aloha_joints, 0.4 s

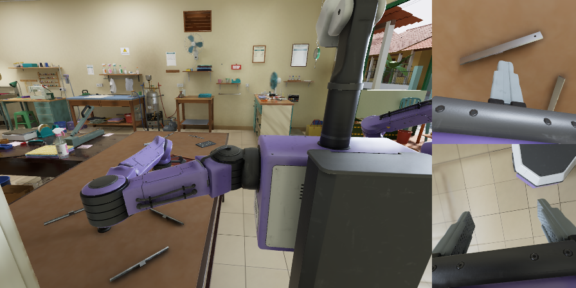R joints 155 46 13 112 -14 -100 55, 372 -330 176, -43 0 -90, 0 100 0, 94. L joints 96 126 82 129 50 109 -86, 261 505 108, 0 0 -100, -82 -58 0, 0. Torso joints 685. Base. Camera -438 224 581, 94 10 -33, 10 -99 0
[1.680, 2.197, 1.427, 2.260, 0.872, 1.907, -1.502, 0.00, 2.701, 0.794, 0.218, 1.955, -0.242, -1.741, 0.966, 1.00, 0.685, 0.000, 0.000, 0.000]

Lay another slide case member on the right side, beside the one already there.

[1.565, 2.261, 1.358, 2.320, 0.911, 1.688, -2.133, 0.00, 2.701, 0.794, 0.218, 1.956, -0.242, -1.741, 0.966, 1.00, 0.685, 0.000, 0.000, 0.000]
